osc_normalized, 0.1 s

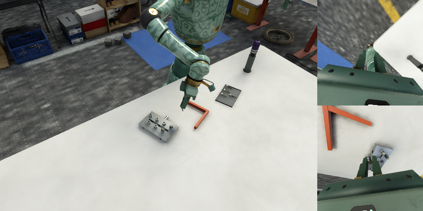R 364 -606 121, -8 -30 -95, 60 -77 19, 13. L 400 361 267, 0 0 -100, 30 -95 -1, 24. Base. Camera 758 -1227 911, -45 51 -74, 75 66 0

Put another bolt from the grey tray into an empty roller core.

[-0.037, -0.092, -0.015, -0.021, 0.086, 0.037, 0.99, 0.000, 0.000, 0.000, 0.000, 0.000, 0.000, 0.56, 0.000, 0.000, 0.000]
